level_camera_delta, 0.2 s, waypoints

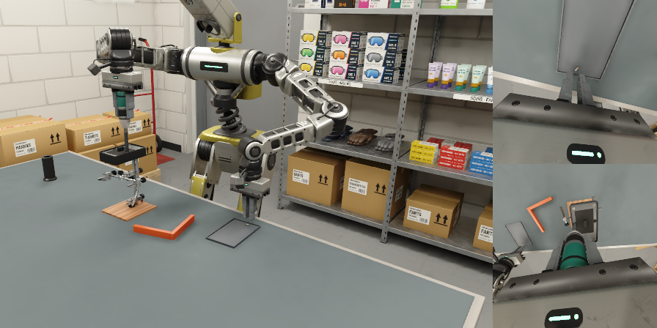R -350 272 1212, -1 100 0, -88 -1 47, 34. L 20 561 1150, 0 100 0, -84 0 55, 10. Base. Camera 595, 1 33 94, 100 -2 0

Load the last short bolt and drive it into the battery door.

R501492501499500500466 L500500500 B500500500
